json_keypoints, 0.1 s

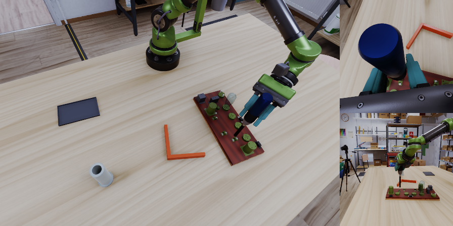R 521 -8 170, 19 -73 -66, -97 -25 0, 36. Camera 622 -380 588, -45 34 -83, 52 85 7
{"arm": {"points": [498.3, 79.7, 248.7, 548.3, -0.8, 169.8, 493.7, -15.0, 169.8]}}

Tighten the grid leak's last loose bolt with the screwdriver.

{"arm": {"points": [498.5, 81.1, 248.5, 531.4, -3.9, 169.7, 511.2, -9.1, 169.7]}}
